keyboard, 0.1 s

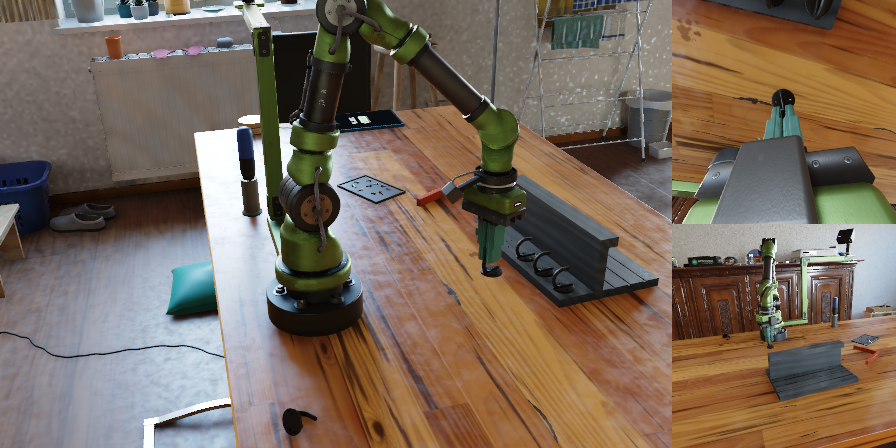R 239 582 1063, -1 100 -1, 62 0 -78, 6. Camera 1447, -2 44 90, 100 4 0

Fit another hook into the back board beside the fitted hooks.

> d7 w21 e2 x6
